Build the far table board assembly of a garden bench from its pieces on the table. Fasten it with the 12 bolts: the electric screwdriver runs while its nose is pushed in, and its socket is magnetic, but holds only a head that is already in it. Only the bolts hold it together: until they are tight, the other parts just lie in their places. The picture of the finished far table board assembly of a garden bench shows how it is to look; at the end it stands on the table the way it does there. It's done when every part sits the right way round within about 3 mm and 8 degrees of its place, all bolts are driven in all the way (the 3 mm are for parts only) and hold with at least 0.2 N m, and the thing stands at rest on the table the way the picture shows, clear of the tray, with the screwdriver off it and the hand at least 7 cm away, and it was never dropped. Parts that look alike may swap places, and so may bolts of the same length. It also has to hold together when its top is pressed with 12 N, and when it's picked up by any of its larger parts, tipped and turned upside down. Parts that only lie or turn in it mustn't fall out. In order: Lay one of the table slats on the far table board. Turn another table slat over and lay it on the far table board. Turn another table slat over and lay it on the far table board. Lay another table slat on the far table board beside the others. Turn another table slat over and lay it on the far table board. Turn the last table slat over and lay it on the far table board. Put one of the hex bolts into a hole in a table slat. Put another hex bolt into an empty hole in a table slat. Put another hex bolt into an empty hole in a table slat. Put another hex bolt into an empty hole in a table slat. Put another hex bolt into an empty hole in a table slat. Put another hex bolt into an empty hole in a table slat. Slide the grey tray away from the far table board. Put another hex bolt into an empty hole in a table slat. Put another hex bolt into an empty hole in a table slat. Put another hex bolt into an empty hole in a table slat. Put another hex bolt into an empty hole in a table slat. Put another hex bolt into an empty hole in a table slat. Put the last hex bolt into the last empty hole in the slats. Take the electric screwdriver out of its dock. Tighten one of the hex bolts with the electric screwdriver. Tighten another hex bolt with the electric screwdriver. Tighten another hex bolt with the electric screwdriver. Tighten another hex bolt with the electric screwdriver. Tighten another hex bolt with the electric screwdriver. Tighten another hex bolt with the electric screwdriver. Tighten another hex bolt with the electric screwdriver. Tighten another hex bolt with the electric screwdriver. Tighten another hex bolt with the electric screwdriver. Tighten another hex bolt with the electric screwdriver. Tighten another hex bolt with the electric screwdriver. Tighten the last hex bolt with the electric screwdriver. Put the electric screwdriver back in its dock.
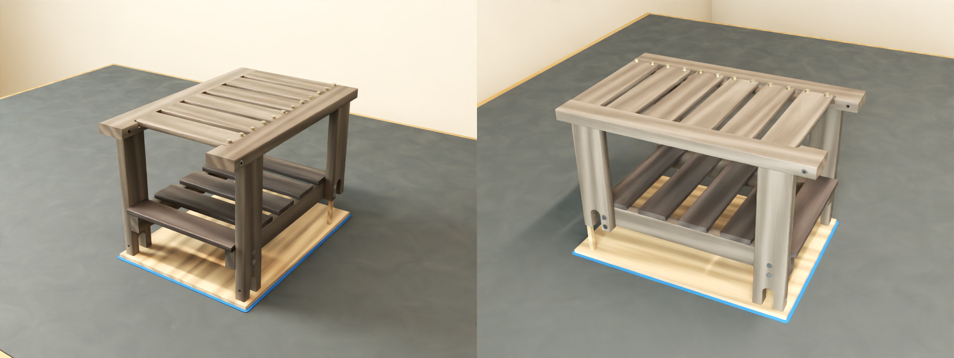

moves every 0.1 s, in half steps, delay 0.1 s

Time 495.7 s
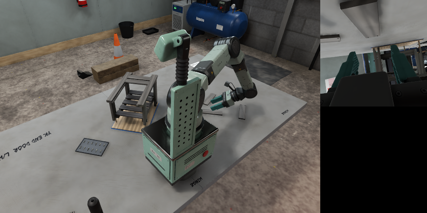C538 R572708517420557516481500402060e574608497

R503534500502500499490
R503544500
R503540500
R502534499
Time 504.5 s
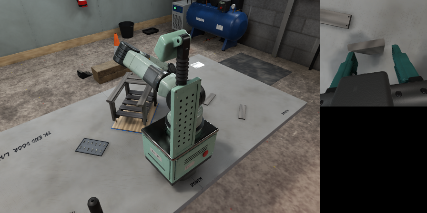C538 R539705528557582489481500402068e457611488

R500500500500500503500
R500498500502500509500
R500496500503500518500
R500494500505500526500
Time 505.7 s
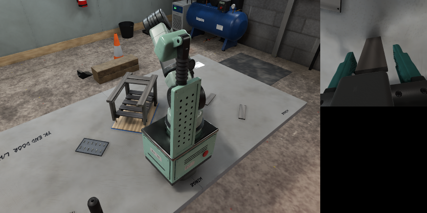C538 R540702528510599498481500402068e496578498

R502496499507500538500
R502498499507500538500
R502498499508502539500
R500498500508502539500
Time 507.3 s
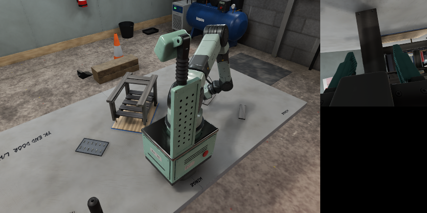C538 R541702527417554516481500402068e562596500

R500506500504502522500
R501504502505500519500
R503504500504500515500
hold
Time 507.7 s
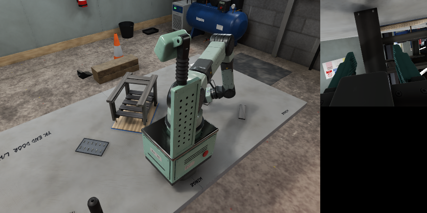C538 R541704527409538518480500402068e569606499

hold
hold
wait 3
R500500500500500500460
R500500500500500500460
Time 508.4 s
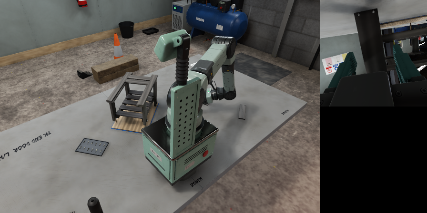C538 R541704527408535519480500402068e570608499

R500500500500500500460
R500500500500500500460
R500500500500500500460
R500500500500500500490
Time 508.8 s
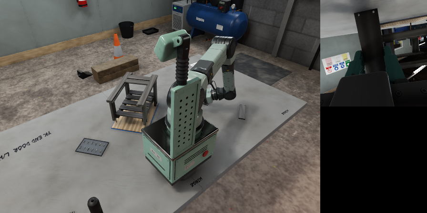C538 R541704527408535519480500402037e570608499

R500500500500500500490
R500500500500500500490
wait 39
R498496501
R498484501
R494466499500496500500
R491442495499490496500
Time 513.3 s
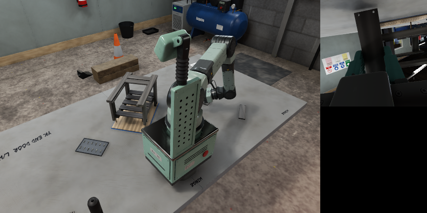C538 R541702528408535519480500402037e570607499

R487430493498482491500
R484432492497472487500
R483442491499466486500
R483454491499464483500
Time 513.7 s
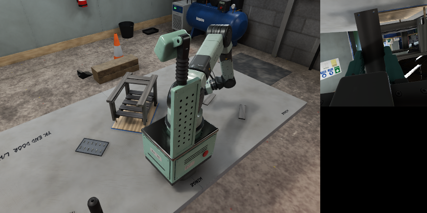C538 R538688526409541505495500400037e563594498

R485462491501466484500
R490466490501466484500
R491468489502464483500
R489470489505464484500
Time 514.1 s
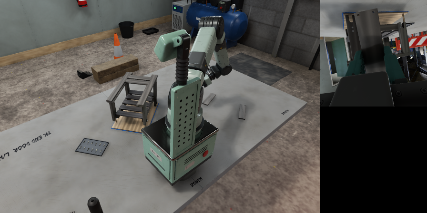C538 R535680524416552483520500402037e554585499

R486472488505464484500
R484472489505466484500
R485472491506466485500
R485472494509464485500
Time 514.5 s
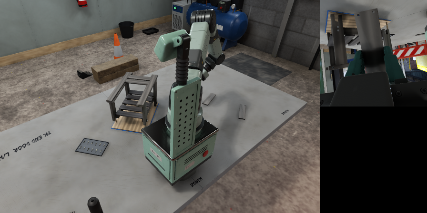C538 R532674522430562466543500410037e544578498

R484474495509464485500
R482474493509466485500
R481474492510466487500
R479476493511466489500
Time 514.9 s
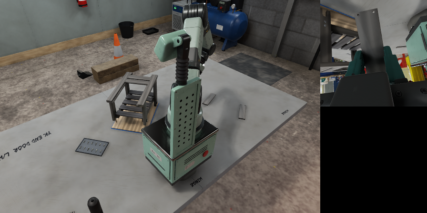C538 R529669520447571455565500424037e534571496

R478478494511466489500
R478478494513466490500
R476478496513466490500
R476482498513464490500
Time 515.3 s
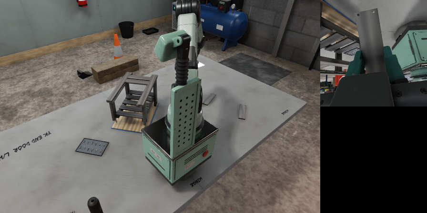C538 R524664519464579450581500442037e526565491

R476484498514464492500
R475486497515466493500
R472486496515466493500
R472486496515466493500
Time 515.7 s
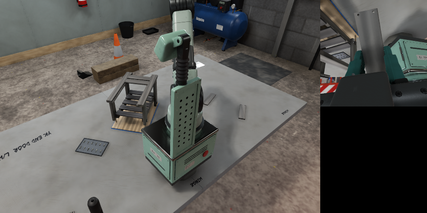C538 R519661518482586452593500464037e519559486

R472488499516466495500
R470488500518464497500
R469490499517466499500
R470492498517466499500
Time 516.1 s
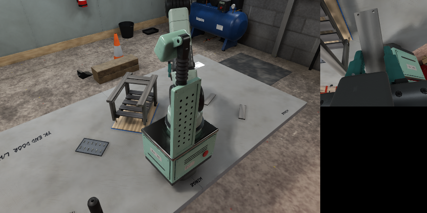C538 R513658518496592460599500489037e514554479

R469492499517466499500
R466494499516466501500
R464494500517466502500
R463496498518464504500
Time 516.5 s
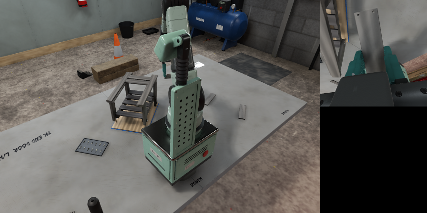C538 R507657517504596471599500514037e510550473

R463496498516466505500
R463496498516466505500
R462496499515466506500
R462498499515466506500
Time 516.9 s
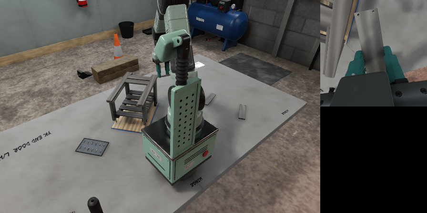C538 R499656517507599485593500538037e509547466

R460500501515464509500
R463500501515466509500
R463502501513466510500
R462504499513466510500
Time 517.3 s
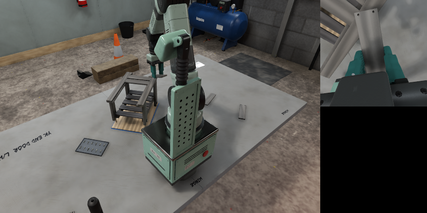C538 R491657517503600496580500560037e508545462

R462506499513466513500
R460508498513466513500
R460508498511466514500
R458508495510466513500
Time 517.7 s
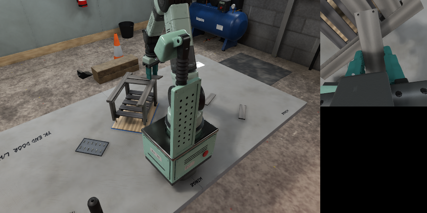C538 R483658517494600505563500578037e509544460

R456508496509464515500
R452512494509466515500
R448516492507468515500
R444520490505468514500
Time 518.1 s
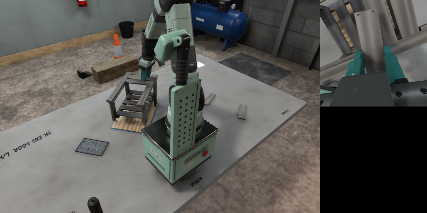C538 R473660516482598508542500591037e511544461

R444522490505472514500
R447526490503480510500
R455528491501488507500
R471526495500494503500
